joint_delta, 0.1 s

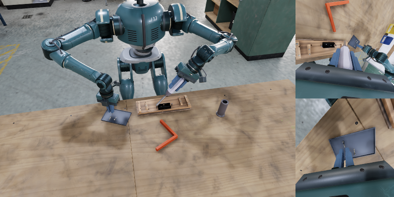R joints 91 53 -112 111 -97 70 -95, 413 -234 41, 0 0 -100, 45 90 0, 7. L joints 76 44 -66 99 -76 75 51, 480 94 217, 1 -60 -80, 0 -80 60, 29. Torso joints 343. Base. Camera 1138 -128 819, -70 10 -70, 16 99 -2

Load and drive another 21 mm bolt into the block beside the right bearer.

R499500499500498498503502 L500501501500501500500471 B500500500
